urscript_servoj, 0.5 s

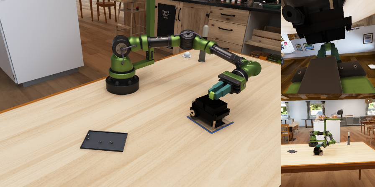R joints -56 83 -67 54 -138 -123 150, 464 88 120, -14 -96 -26, 99 -14 0, 21. Camera 875 -647 553, -66 58 -48, 66 75 0
servoj([-0.9702, 1.4524, -1.1747, 0.9404, -2.4117, -2.1494, 2.6171])
rq_move(199)

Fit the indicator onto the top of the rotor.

servoj([-0.9778, 1.4633, -1.1738, 0.9536, -2.4201, -2.1209, 2.6069])
rq_move(206)
